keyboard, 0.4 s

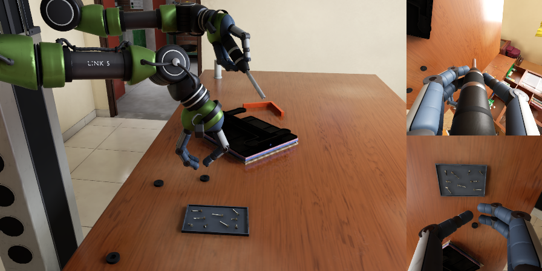R -9 385 669, -2 100 0, -100 -2 -1, 7, tips 0 -10 135, 12 14 138, -12 14 138. L 97 205 888, 47 67 -57, 55 -73 -41, 20, tips 0 20 144, 12 -17 146, -12 -17 146. Base. Camera 511, -1 42 91, 100 2 0

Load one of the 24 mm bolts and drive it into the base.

R> d8 f30 s5 q2 l1 z6 thumb 0 -12 8 index 0 9 9 middle 0 9 9 L> x15
